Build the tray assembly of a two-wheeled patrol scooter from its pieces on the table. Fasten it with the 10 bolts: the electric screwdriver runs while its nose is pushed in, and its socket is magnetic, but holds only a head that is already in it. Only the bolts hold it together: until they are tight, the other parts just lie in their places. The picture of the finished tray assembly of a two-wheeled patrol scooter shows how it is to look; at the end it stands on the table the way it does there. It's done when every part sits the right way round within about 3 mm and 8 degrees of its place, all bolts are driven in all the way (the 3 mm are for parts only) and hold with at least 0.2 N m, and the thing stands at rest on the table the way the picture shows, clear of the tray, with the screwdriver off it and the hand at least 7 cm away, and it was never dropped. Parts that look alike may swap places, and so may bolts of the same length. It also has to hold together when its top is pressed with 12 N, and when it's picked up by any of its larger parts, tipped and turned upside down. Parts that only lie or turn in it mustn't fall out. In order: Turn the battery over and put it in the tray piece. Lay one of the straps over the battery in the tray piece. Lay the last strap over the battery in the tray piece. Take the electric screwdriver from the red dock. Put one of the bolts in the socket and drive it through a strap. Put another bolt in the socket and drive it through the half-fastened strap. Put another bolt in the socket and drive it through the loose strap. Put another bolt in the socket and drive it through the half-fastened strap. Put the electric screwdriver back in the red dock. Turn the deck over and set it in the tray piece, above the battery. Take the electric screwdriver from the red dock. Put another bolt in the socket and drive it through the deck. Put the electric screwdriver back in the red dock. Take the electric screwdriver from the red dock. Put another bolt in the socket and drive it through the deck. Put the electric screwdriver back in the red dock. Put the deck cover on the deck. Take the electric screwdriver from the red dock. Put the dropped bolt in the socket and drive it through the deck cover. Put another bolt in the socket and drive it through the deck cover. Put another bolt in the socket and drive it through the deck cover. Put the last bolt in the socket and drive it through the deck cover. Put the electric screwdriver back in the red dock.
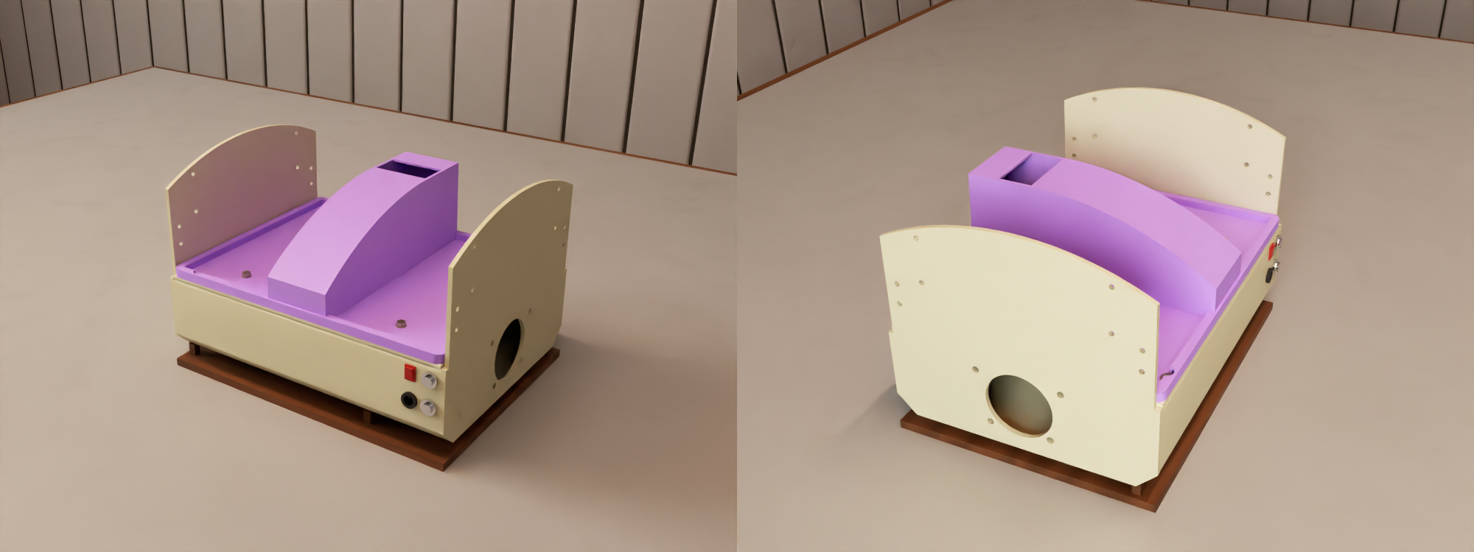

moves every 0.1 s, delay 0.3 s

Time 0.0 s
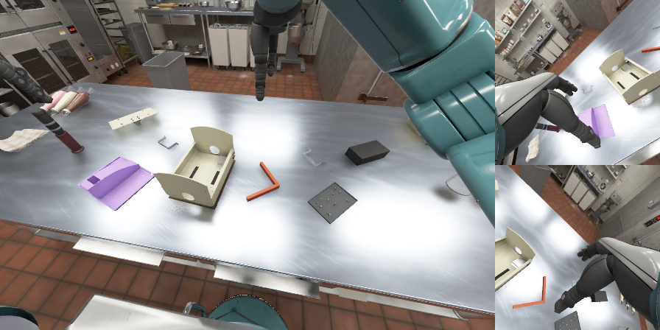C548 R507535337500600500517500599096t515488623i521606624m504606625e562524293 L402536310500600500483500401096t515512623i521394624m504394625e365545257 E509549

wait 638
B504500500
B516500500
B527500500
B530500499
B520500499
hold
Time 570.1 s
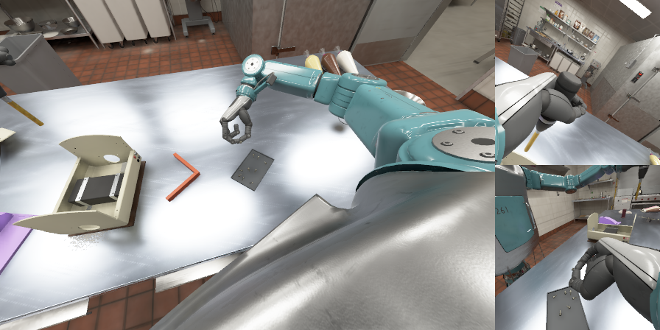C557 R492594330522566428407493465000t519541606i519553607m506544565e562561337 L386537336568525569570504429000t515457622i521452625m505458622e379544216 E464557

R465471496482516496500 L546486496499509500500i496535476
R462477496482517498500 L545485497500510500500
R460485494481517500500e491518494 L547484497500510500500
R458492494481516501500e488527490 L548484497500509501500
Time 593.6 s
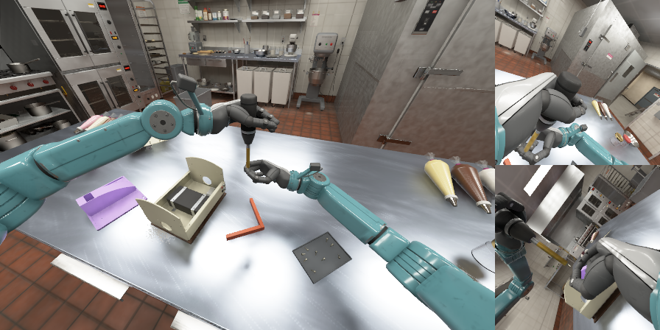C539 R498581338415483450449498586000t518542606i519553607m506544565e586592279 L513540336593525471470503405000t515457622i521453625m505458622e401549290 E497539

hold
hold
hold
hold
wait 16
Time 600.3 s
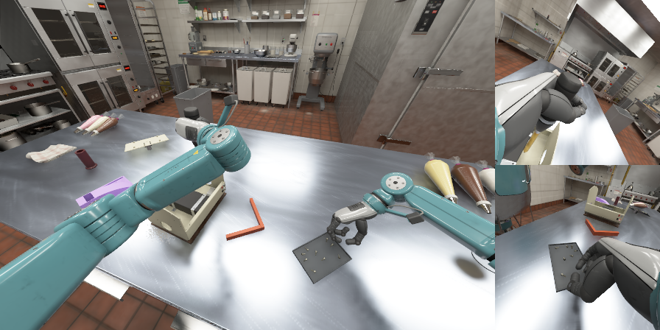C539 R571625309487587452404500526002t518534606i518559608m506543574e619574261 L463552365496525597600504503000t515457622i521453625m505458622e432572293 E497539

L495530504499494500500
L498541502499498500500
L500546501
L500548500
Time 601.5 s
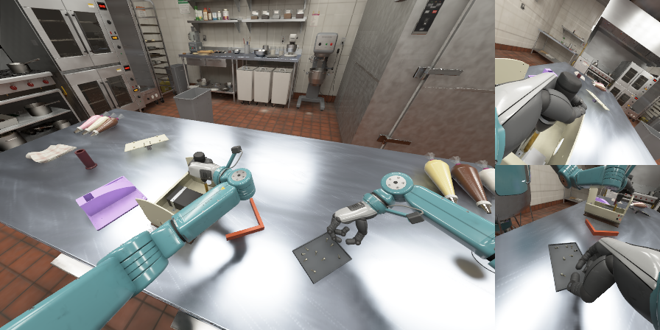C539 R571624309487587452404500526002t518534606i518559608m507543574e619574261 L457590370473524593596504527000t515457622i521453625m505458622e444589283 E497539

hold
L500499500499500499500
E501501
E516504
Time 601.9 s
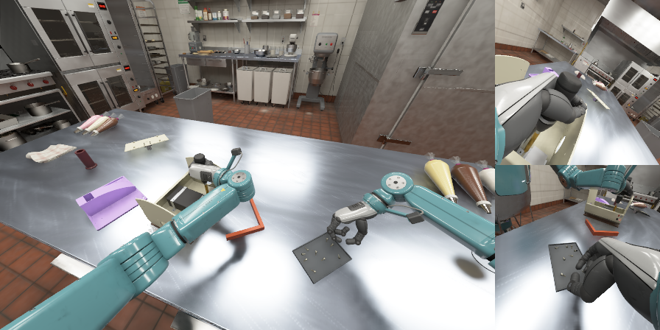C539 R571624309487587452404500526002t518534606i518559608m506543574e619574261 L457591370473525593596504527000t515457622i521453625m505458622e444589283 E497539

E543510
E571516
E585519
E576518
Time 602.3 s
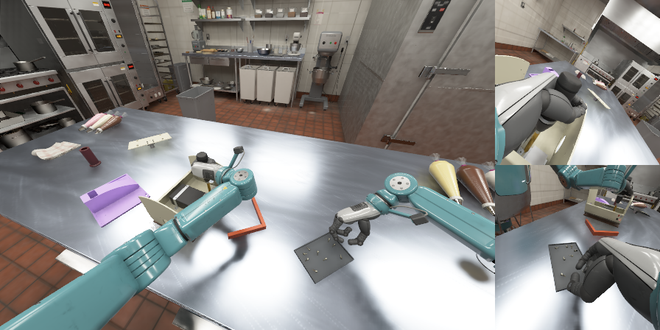C539 R573624307485587453405500530002t518534606i518559608m507543574e620574257 L462591371477525594597503523000t515457622i521453625m505458622e446589285 E499540

E549511
L500500499
hold
hold
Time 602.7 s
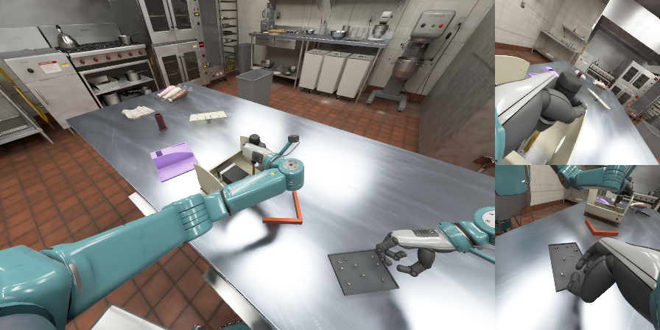C544 R595623279470587460420500559002t518534606i518559608m507543574e623572217 L510589376509525596599503490000t515457622i521453625m505458622e467587300 E518544

hold
hold
hold
hold
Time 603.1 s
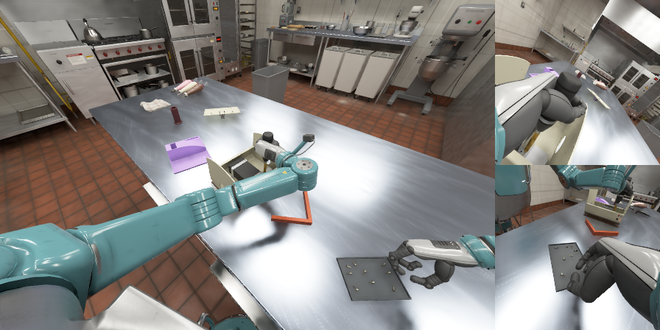C544 R597623274468587462423500563002t518534606i518559608m506543574e622572211 L518589375514525596599503485000t515457622i521453625m505458622e471587301 E521545

hold
hold
hold
hold
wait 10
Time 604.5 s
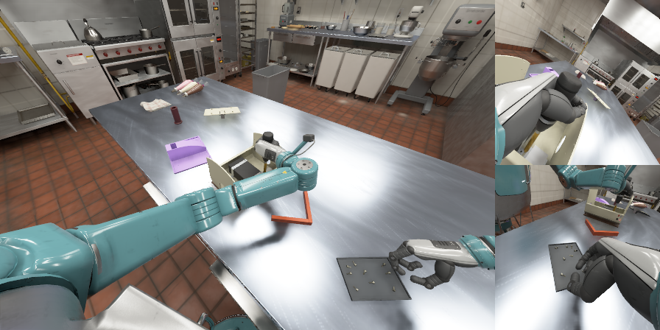C544 R597622274468587462423500563002t518534606i518559608m506543574e622572211 L518589375514525596599503485000t515457622i521453625m505458622e471587301 E521545

hold
hold
hold
hold
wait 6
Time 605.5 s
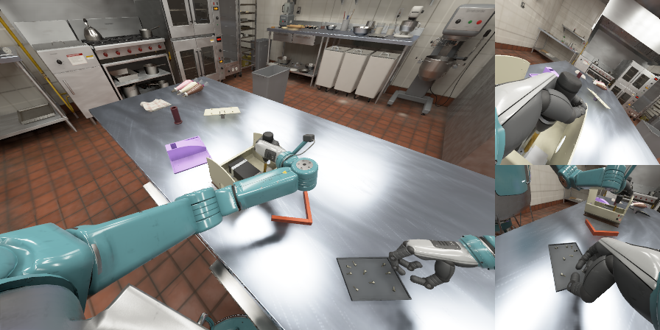C544 R597622274468587462423500563002t518534606i518559608m506543574e622572211 L518589375514525596599503485000t515457622i521453625m505458622e471587301 E521545

hold
hold
hold
hold
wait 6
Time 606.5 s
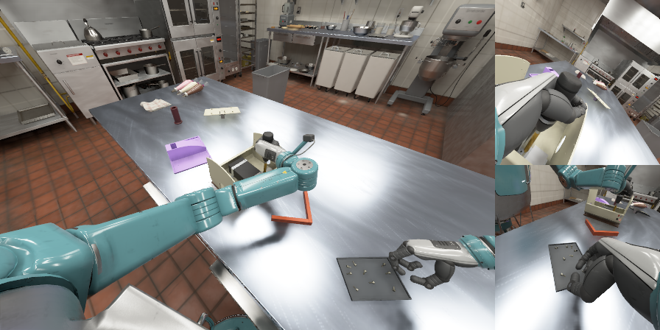C544 R597622274468587462423500563002t518534606i518559608m507543574e622572211 L518589375514525596599503485000t515457622i521453625m505458622e471587301 E521545

hold
hold
hold
hold
Lt514468482
hold
Li496534476
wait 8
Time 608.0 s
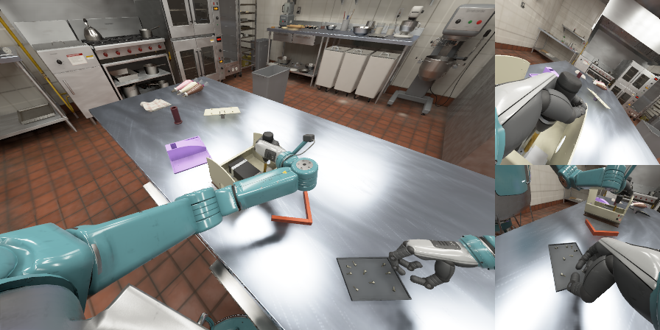C544 R597622274468587462423500563002t518534606i518559608m506543574e622572211 L518589375514525596599503485000t515457622i521453625m505458622e471587301 E521545

hold
hold
hold
hold
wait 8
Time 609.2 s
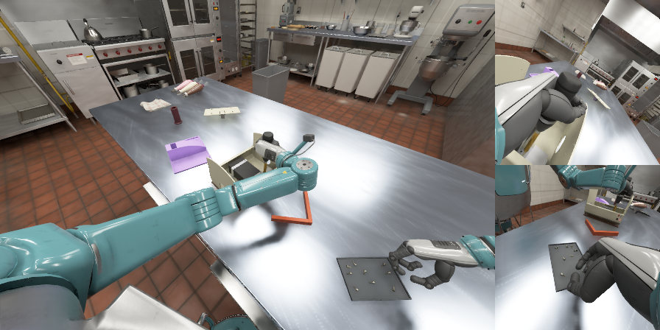C544 R597622274468587462423500563002t518534606i518559608m507543574e622572211 L518589375514525596599503485000t515457622i521453625m505458622e471587301 E521545

hold
hold
hold
hold
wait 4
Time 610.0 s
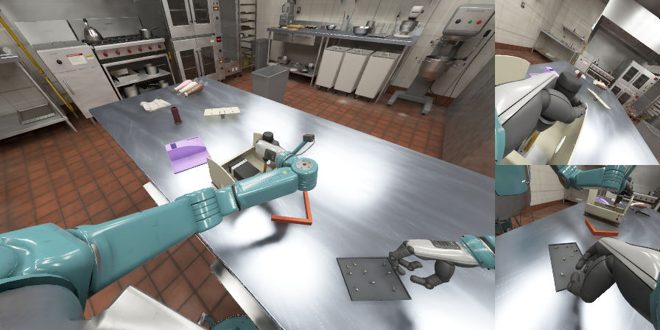C544 R597622274468587462423500563002t518534606i518559608m506543574e622572211 L518589375514525596599503485000t515457622i521453625m505458622e471587301 E521545

hold
hold
hold
hold
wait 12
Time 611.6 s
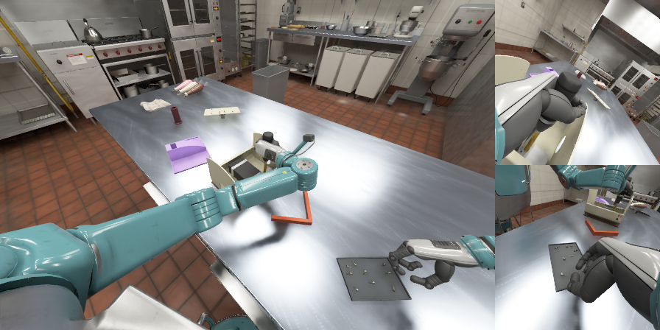C544 R597622274468587462423500563002t518534606i518559608m506543574e622572211 L518589375514525596599503485000t515457622i521453625m505458622e471587301 E521545

hold
hold
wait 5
L499500498
L498500497
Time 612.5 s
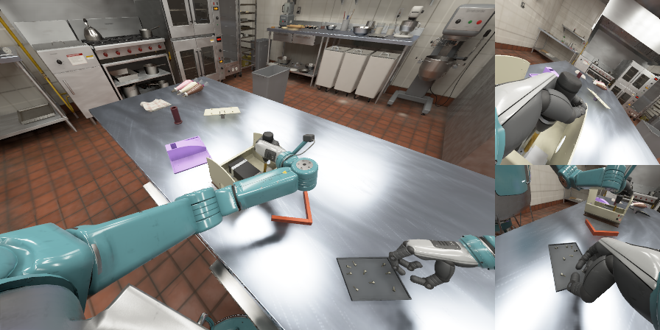C544 R597622274468587462423500563002t518534606i518559608m506543574e622572211 L518589375514525596599503485000t515457622i521453625m505458622e471587301 E521545

L498501496500500501500
L498501496
L498501497e500505495
L498502498
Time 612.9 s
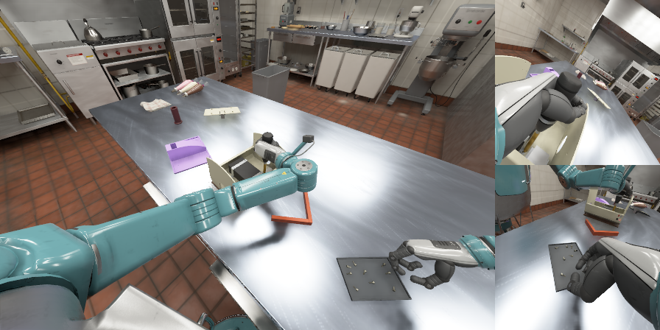C544 R597622274468587462423500563002t518534606i518559608m506543574e622572211 L517589375514525596599503485000t515457622i521453625m505458622e470588301 E521545

hold
L499501499
L499501499
L499501499
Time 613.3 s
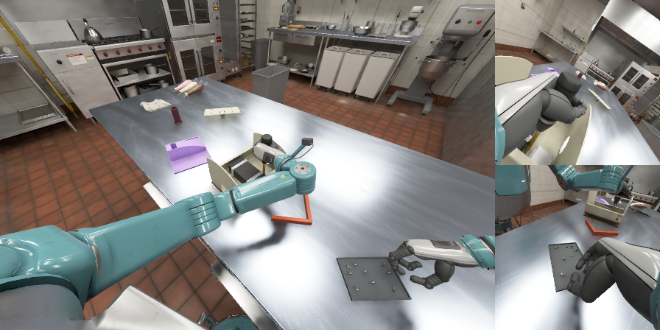C544 R597623274468587462423500563002t518534606i518559608m506543574e622572211 L517590374514525596599504485000t515457622i521453625m505458622e469590300 E521545

hold
hold
L500500500
hold
L500501499
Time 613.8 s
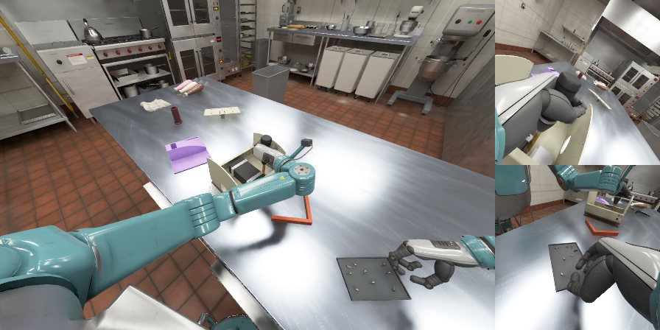C544 R597623274468587462423500563002t518534606i518559608m506543574e622572211 L516591373514525596599504485000t515457622i521453625m505458622e469590299 E521545

L500502499
L500502499
L500502499
hold
L500501500
L500500500
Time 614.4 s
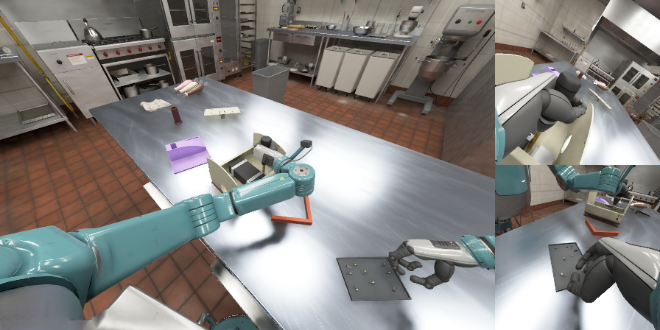C544 R597623274468587462423500563002t518534606i518559608m506543574e622572211 L516592373514525596599504485000t515457622i521453625m505458622e469590299 E521545

L500499500
hold
hold
hold
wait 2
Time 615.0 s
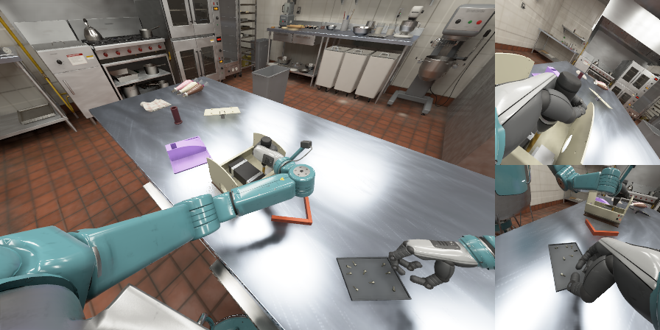C544 R597623274468587462423500563002t518534606i518559608m506543574e622572211 L516592373514525596599504485000t515457622i521453625m505458622e469591299 E521545

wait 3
L499500501
L498500502
hold
L499500499
L499499498
L499499498
L500500498
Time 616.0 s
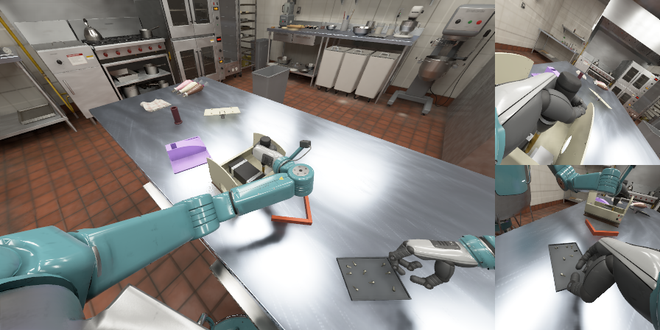C544 R597623274468587462423500563002t518534606i518559608m506543574e622572211 L516592374514525596599504485000t515457622i521453625m505458622e469591299 E521545

L501500498
L502500499
L502500501
L502500502
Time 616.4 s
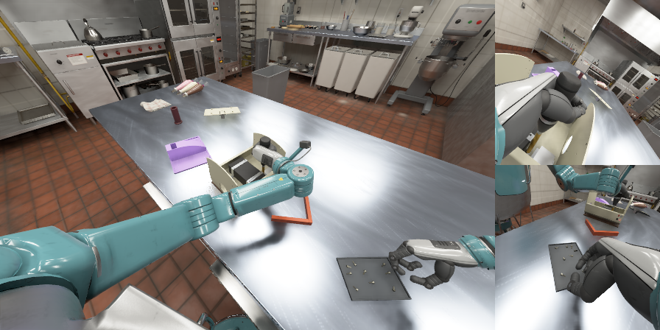C544 R597623274468587462423500563002t518534606i518559608m506543574e622572211 L516592373514525596599504485000t515457622i521453625m505458622e468591299 E521545

L501500502
L500501502
L498500501
L497500500
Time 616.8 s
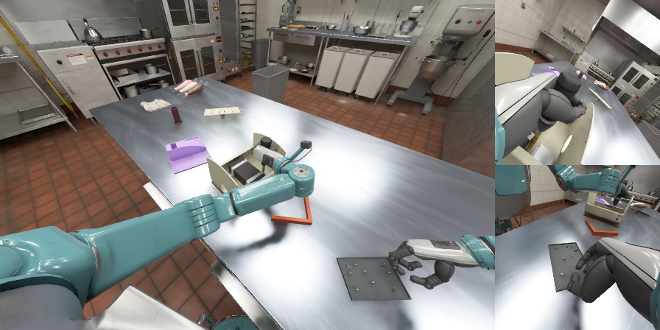C544 R597623274468587462423500563002t518534606i518559608m506543574e622572211 L516593373513525596599504485000t515457622i521453625m505458622e469591299 E521545

hold
L498500499
L498500498
L499500500
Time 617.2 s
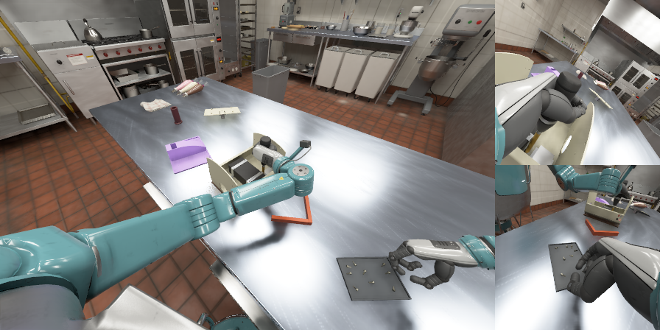C544 R597623274468587462423500563002t518534606i518559608m506543574e622572211 L516593374514525596599504485000t515457622i521453625m505458622e469591299 E521545

L500499502
L500499502
hold
hold
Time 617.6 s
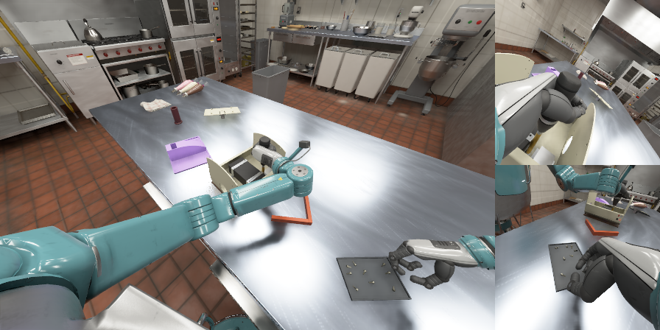C544 R597623274468587462423500563002t518534606i518559608m506543574e622572211 L515593374514525596599504485000t515457622i521453625m505458622e468591299 E521545

hold
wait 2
Le524523457
hold
hold
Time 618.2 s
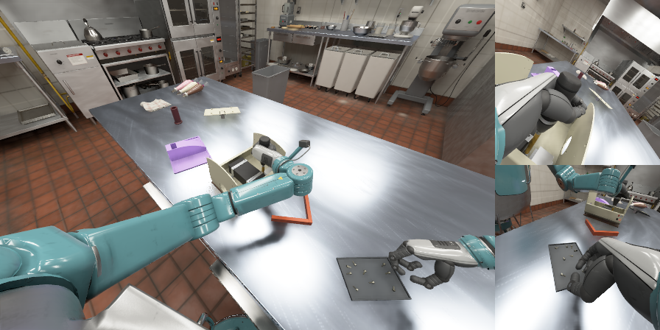C544 R597623274468587462423500563002t518534606i518559608m507543574e622572211 L515593374514525596599504485000t515457622i521453625m505458622e468591299 E521545

hold
hold
hold
hold
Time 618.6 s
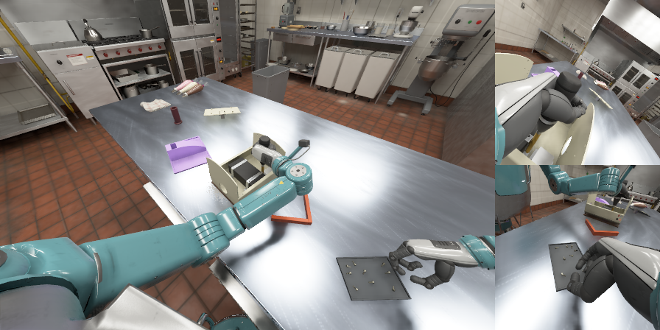C544 R597623274468587462423500563002t518534606i518559608m506543574e622572211 L515592374514525596599504485000t515457622i521453625m505458622e474596288 E521545

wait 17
L501500500
L502500499
hold
L500499499
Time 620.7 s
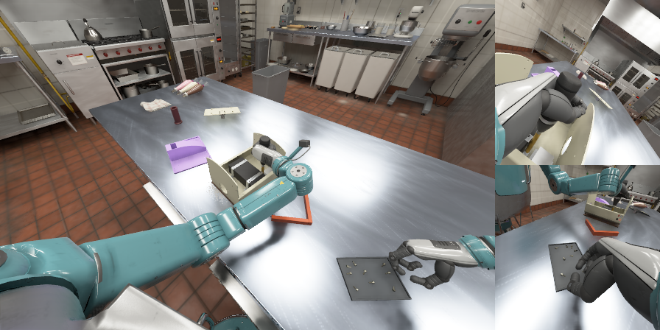C544 R597623274468587462423500563002t518534606i518559608m506543574e622572211 L515592374514525596599504485000t515457622i521453625m505458622e474596288 E521545

L500499498
L500500498
L501500498
L501499499
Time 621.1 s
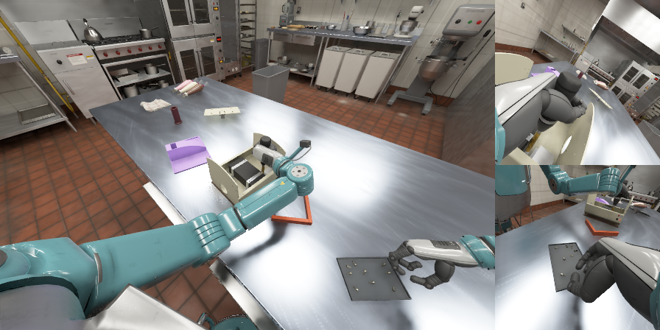C544 R597623274468587462423500563002t518534606i518559608m507543574e622572211 L516592374514525596599504485000t515457622i521453625m505458622e475596288 E521545

L502499500
L502499501
L501500501i496534476
L500500502
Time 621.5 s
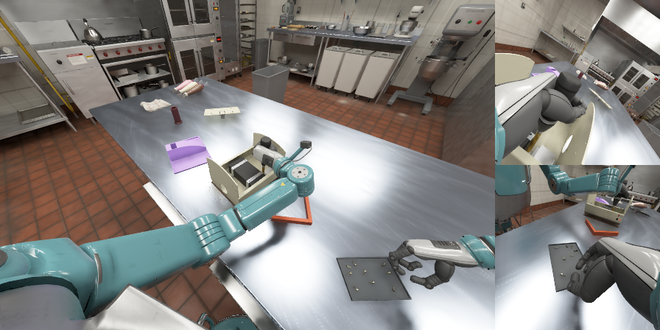C544 R597623274468587462423500563002t518534606i518559608m506543574e622572211 L516592373514525596599504485000t515457622i521453625m505458622e475597288 E521545

hold
L499500501
L498500500
L497500500
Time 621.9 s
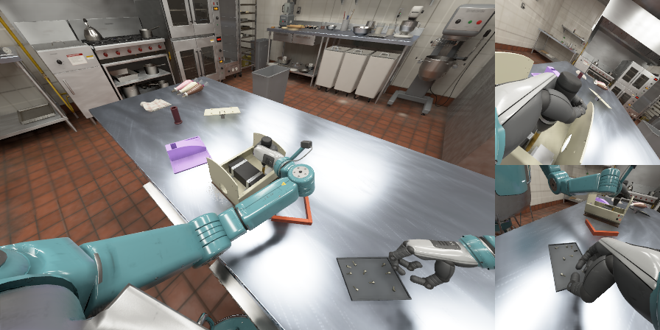C544 R597623274468587462423500563002t518534606i518559608m507543574e622572211 L516592374514525596599504485000t515457622i521453625m505458622e475596288 E521545

L498500498
hold
L503500497
L504500497
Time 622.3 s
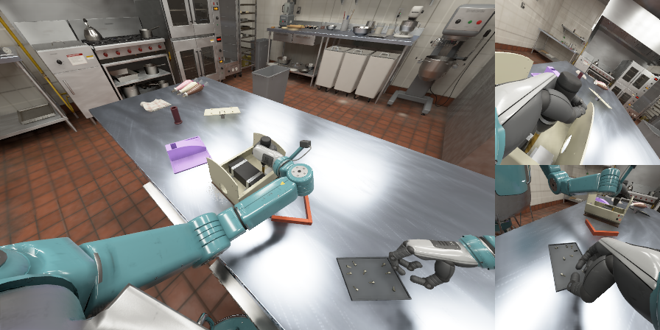C544 R597623274468587462423500563002t518534606i518559608m506543574e622572211 L516593374514525596599504485000t515457622i521453625m505458622e475596288 E521545

L503500498
hold
hold
hold
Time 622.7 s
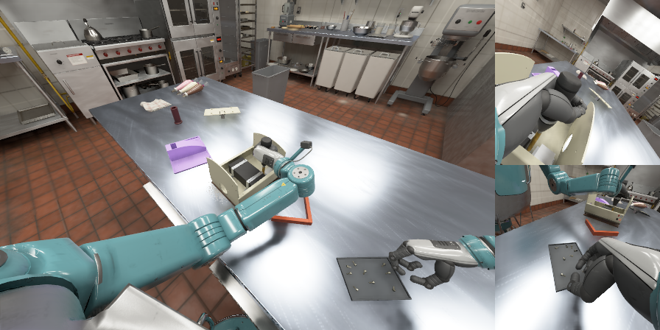C544 R597623274468587462423500563002t518534606i518559608m506543574e622572211 L516593373514525596599504485000t515457622i521453625m505458622e475596288 E521545

hold
hold
Le518504475
hold
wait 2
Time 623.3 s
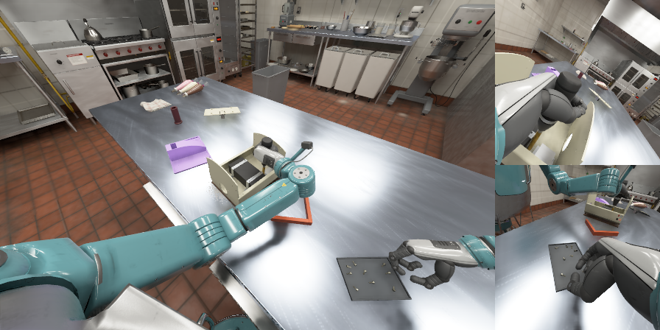C544 R597623274468587462423500563002t518534606i518559608m506543574e622572211 L517593373514525596599504485000t515457622i521453625m505458622e475596288 E521545

hold
hold
hold
hold
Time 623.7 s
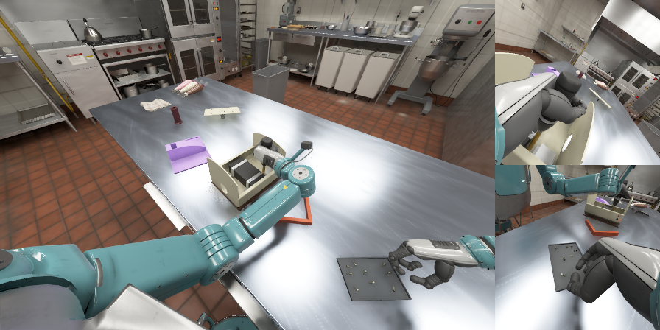C544 R597623274468587462423500563002t518534606i518559608m507543574e622572211 L517593373514525596599504485000t515457622i521453625m505458622e479598281 E521545

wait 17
L500500501
L498500502
L497499503
L497500503
L497499503
hold
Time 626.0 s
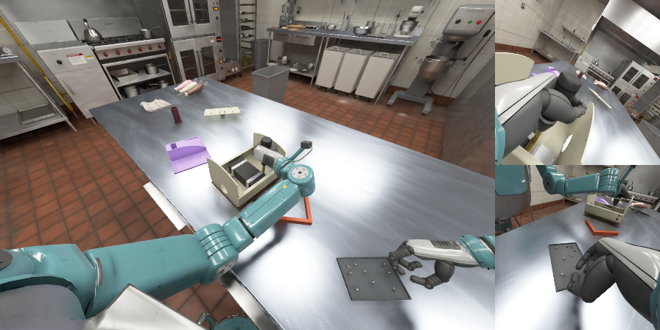C544 R597623274468587462423500563002t518534606i518559608m507543574e622572211 L516593373514525596599504485000t515457622i521453625m505458622e479598282 E521545

hold
hold
hold
hold
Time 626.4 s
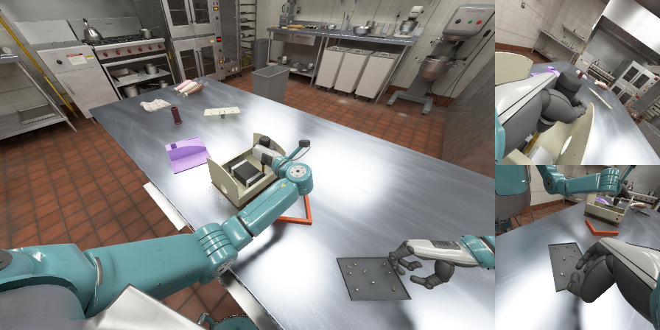C544 R597623274468587462423500563002t518534606i518559608m506543574e622572211 L515593374514525596599504485000t515457622i521453625m505458622e479598282 E521545

hold
L500500500500500501500e504500496
hold
hold
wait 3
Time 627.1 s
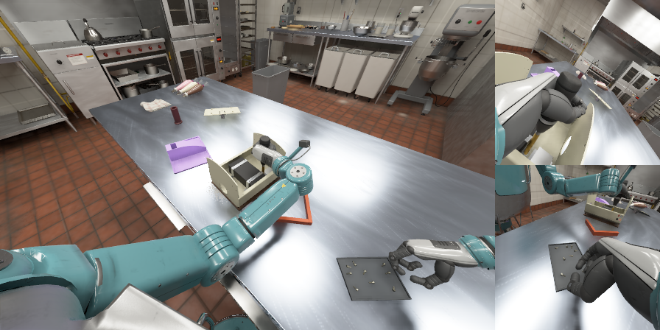C544 R597623274468587462423500563002t518534606i518559608m506543574e622572211 L515593374513525596599504485000t515457622i521453625m505458622e480598281 E521545

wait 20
L501500500
L502502500
L502504500
L501505500
hold
L500504500
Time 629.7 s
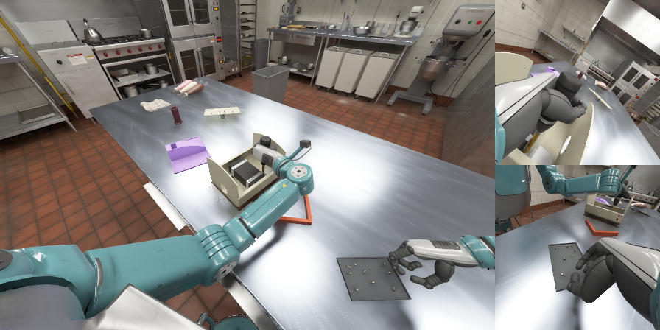C544 R597623274468587462423500563002t518534606i518559608m506543574e622572211 L516593374513525596599504485000t515457622i521453625m505458622e480597281 E521545

L500505500500501500500
hold
hold
L500505500
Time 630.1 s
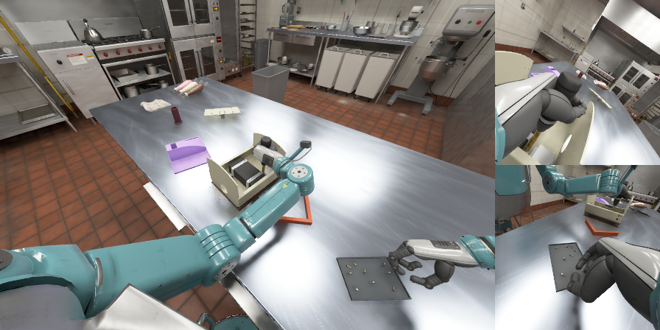C544 R597623274468587462423500563002t518534606i518559608m506543574e622572211 L516593374514525596599504485000t515457622i521453625m505458622e480597281 E521545

hold
hold
L500505501
hold
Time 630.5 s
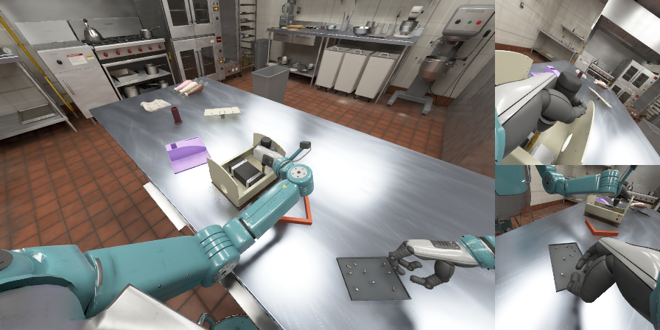C544 R597623274468587462423500563002t518534606i518559608m506543574e622572211 L516594374514526596599504484000t515457622i521453625m505458622e480597281 E521545

L500505500501501500500
hold
L499505500
hold
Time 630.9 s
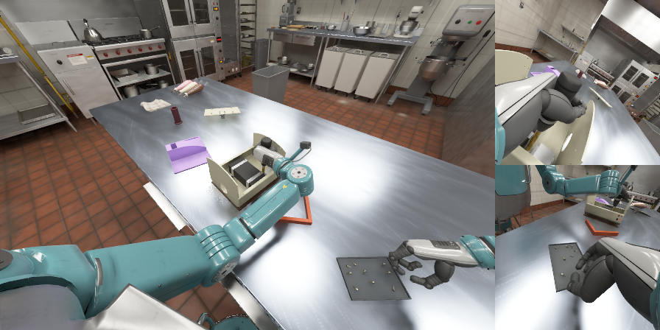C544 R597623274468587462423500563002t518534606i518559608m506543574e622572211 L517594374514526596599504484000t515457622i521453625m505458622e480597281 E521545

hold
L500505501
L500505500500501500500
L500505500
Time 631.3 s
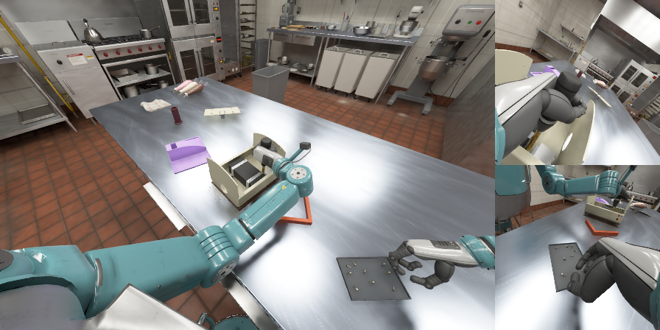C544 R597623274468587462423500563002t518534606i518559608m506543574e622572211 L517594374515526596599505483000t515457622i521453625m505458622e480598281 E521545

hold
hold
L499505501
L499506500
